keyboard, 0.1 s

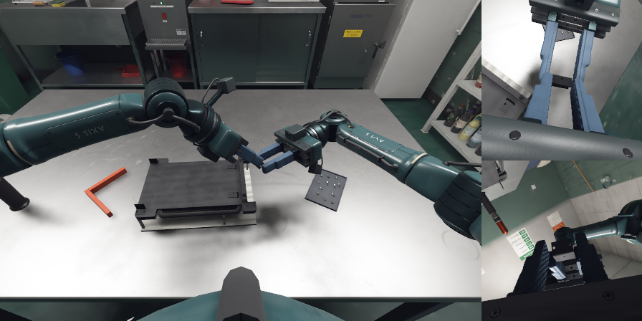R 47 356 362, -86 11 -50, 47 -22 -86, 32. L 25 332 356, 67 72 18, 46 -22 -86, 23. Base. Head 0 44. Camera 1333, 0 69 72, 100 0 0

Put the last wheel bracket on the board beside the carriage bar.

R> d6 r1 w3 z6 L> x3
